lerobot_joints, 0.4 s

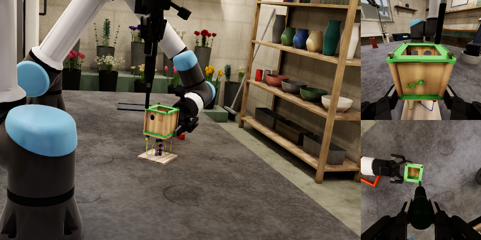R joints 39 -3 96 91 90 -107, 334 -27 319, -4 -3 -100, -57 -82 5, 35. L joints 14 33 104 76 33 25, 398 -10 82, -66 -70 -26, -73 69 1, 74. Camera 67 -1169 439, 30 92 -26, 95 -28 10
{"right_j1.pos": 38.7, "right_j2.pos": -2.9, "right_j3.pos": 96.4, "right_j4.pos": 90.8, "right_j5.pos": 89.6, "right_j6.pos": -106.7, "right_grip.pos": 41, "left_j1.pos": 13.7, "left_j2.pos": 33.1, "left_j3.pos": 104.2, "left_j4.pos": 76.0, "left_j5.pos": 32.5, "left_j6.pos": 24.9, "left_grip.pos": 87}

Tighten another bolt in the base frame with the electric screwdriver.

{"right_j1.pos": 38.7, "right_j2.pos": -2.9, "right_j3.pos": 96.6, "right_j4.pos": 90.9, "right_j5.pos": 89.5, "right_j6.pos": -106.6, "right_grip.pos": 30, "left_j1.pos": 13.7, "left_j2.pos": 33.0, "left_j3.pos": 104.3, "left_j4.pos": 76.0, "left_j5.pos": 32.4, "left_j6.pos": 24.7, "left_grip.pos": 76}
